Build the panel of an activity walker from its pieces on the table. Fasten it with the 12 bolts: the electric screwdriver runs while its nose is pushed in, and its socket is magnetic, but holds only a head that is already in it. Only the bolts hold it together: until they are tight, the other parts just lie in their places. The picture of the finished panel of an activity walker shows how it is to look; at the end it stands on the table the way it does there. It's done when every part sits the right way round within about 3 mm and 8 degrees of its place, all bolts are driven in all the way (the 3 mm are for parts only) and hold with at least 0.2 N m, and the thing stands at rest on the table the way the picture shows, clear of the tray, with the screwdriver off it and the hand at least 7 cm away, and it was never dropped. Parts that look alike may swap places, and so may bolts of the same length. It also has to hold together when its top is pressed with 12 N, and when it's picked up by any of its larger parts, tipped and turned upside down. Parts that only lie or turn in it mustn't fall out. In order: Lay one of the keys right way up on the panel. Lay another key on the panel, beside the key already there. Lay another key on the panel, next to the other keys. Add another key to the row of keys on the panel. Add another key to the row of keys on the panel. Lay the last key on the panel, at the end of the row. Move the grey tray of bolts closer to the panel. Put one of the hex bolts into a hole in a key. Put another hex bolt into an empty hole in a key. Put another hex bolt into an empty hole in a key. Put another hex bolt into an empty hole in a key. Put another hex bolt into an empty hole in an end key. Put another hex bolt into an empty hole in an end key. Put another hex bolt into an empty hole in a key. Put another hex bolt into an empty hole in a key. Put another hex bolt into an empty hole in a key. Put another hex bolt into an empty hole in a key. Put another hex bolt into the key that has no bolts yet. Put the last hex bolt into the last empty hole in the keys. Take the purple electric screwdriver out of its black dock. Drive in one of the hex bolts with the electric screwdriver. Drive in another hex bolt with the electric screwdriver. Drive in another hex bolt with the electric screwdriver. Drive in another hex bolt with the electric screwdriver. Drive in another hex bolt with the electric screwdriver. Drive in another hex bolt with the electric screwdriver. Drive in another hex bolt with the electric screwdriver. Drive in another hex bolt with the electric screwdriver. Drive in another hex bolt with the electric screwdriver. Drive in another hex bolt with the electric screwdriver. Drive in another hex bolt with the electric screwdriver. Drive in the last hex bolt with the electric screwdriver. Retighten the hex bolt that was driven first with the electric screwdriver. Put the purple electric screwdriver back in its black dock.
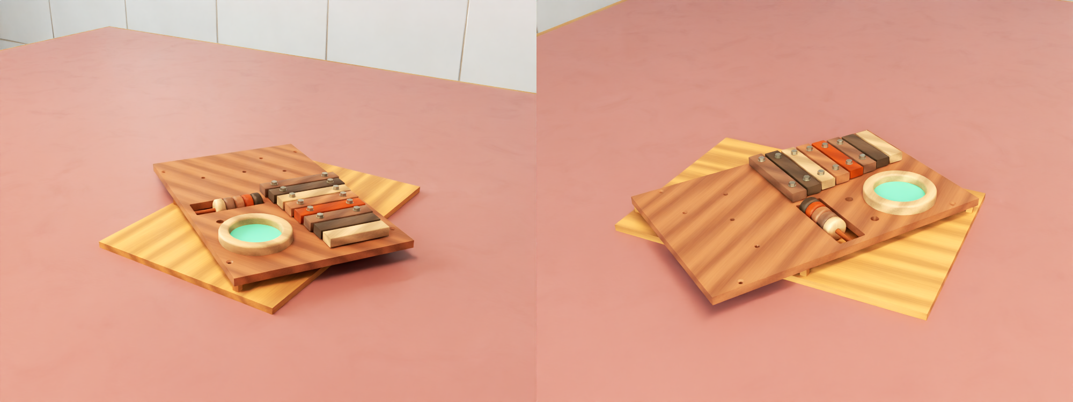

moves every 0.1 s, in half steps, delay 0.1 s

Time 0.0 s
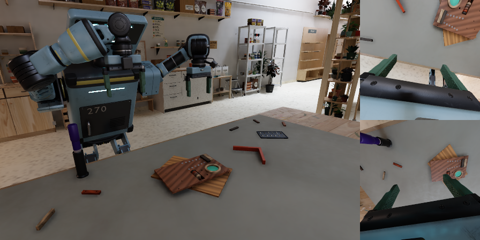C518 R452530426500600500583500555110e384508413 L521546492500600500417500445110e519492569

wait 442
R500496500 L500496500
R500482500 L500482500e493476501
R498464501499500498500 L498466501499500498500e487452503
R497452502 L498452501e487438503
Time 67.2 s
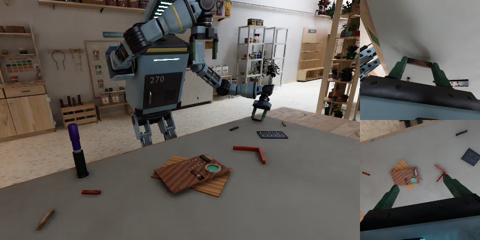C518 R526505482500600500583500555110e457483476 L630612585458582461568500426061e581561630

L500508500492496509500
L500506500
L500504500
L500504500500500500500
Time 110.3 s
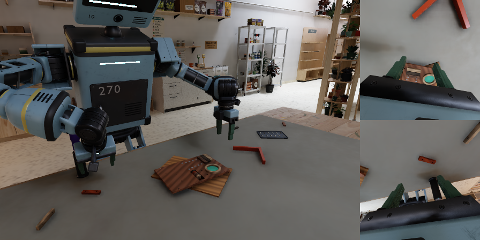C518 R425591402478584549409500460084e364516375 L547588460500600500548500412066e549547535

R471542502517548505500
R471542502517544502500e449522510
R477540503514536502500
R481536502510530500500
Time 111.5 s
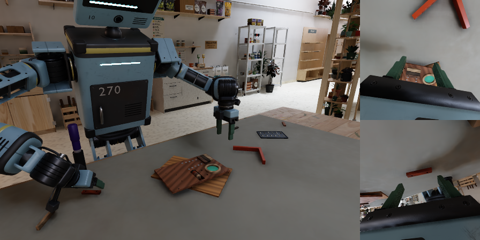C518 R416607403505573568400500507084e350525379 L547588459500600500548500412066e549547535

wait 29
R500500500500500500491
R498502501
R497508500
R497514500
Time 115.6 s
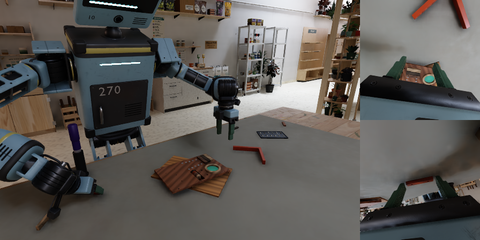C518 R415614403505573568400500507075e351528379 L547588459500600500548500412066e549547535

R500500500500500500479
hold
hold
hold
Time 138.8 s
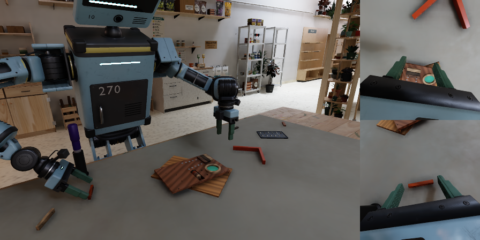C518 R415610403571568518526499403084e326514387 L547588459500600500548500412066e549547535

R518490481491510505500
R518486478489510509500
R517484479490510510500e489510509
R510482484493508513500e484514512
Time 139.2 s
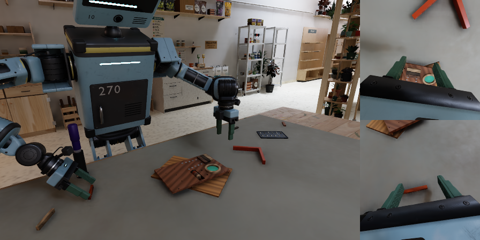C518 R420607398568572508519493402084e324516389 L547588460500600500548500412066e549547535

R501482494495504517500e484512512
R494480505499500518500e486508511
R490478513502496519500e487506510
R488480520504492518500e487506510
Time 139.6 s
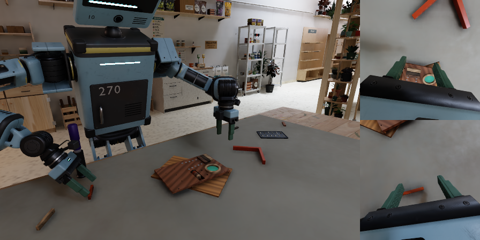C518 R419603398559581505518493402084e321518392 L547588459500600500548500412066e549547535

R485482522504490515500
R486484521506490511500e492502506
R491488517506492508500
R493494511504494505500
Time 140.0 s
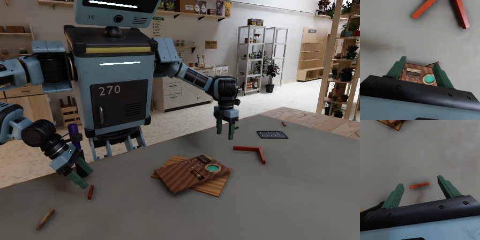C518 R416599403550586512525499403084e319519393 L547588460500600500548500412066e549548535

hold
R500500500
hold
hold
hold
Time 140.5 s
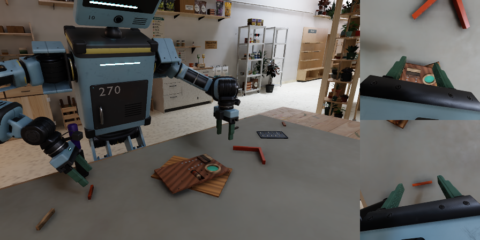C518 R416598403548586514527500404084e319518393 L547588459500600500548500412066e549548535

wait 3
R500500500500500503500
R500502500498500507500
R501504502497500512500
R501506502495500522500
R500508500491500530500
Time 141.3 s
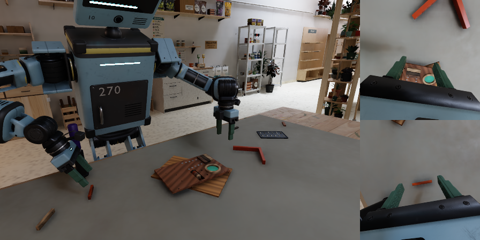C518 R416599403542590512527501404084e323519390 L547588460500600500548500412066e549548535

R502510499490500539500
R502512499488500546500
R503512500486500550500
R501512502485500552500
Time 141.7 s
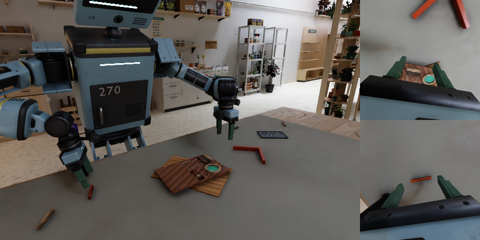C518 R416601403513599504527500404084e342522381 L547588459500600500548500412066e549548535

R500514500485500552500
R500514500487500551500
R500512500487500551500
R501512502487500548500
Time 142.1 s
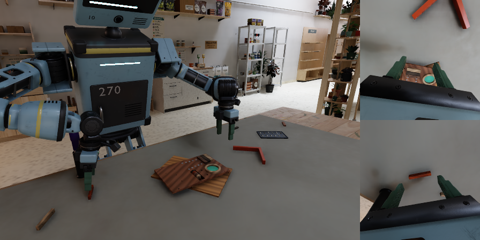C518 R416604403474596493527500404084e368526376 L547588459500600500548500412066e549548535

R501514502488500543500
R501514502490500536500
R500514500492500529500
R500512500495500519500e547502511
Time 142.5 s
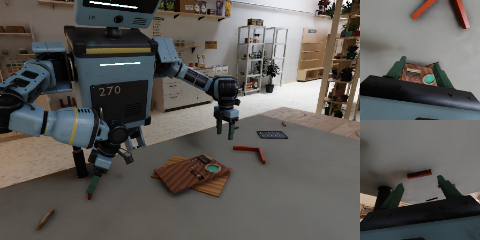C518 R416607404446583485527500404084e385531379 L547588459500600500548500412066e549548535

R500508500497498510500
R500506500e517488502
R498506501500500500500
hold
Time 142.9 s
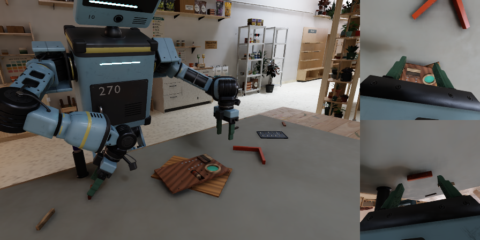C518 R416609404440579483527501404084e390529380 L547588460500600500548500412066e549547535

hold
hold
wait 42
R500500500500500500491
R499502498500502500500
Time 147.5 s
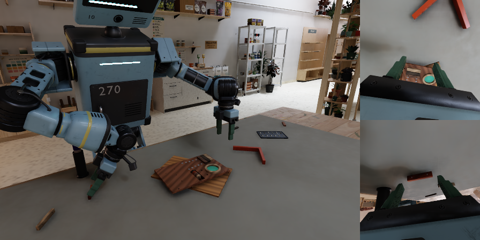C518 R416609404441579483527500404084e390529380 L547588459500600500548500412066e549547535

R499508498500504500500
R499514498500504500500
R499518498500504500500
R500518500
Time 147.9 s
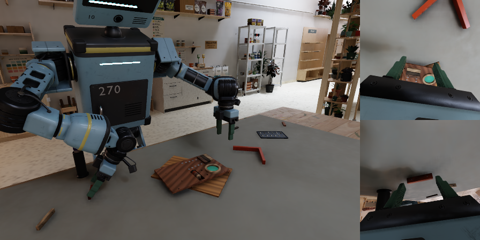C518 R416611403440579485525500403075e389530380 L547588459500600500548500412066e549547535

R500516500
R500510500
R500504500
hold
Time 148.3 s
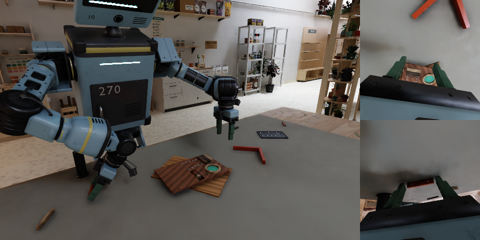C518 R416614403440579485524500403075e390532380 L547588459500600500548500412066e549547535

R500500500500500500479
hold
hold
hold
hold
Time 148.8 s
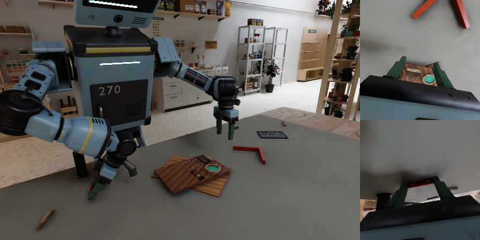C518 R416614403440579485524500403065e390532380 L547588459500600500548500412066e549547535

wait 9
R500498500
R500494500
R502486499
R504480502499500498500
R515474506501500494500
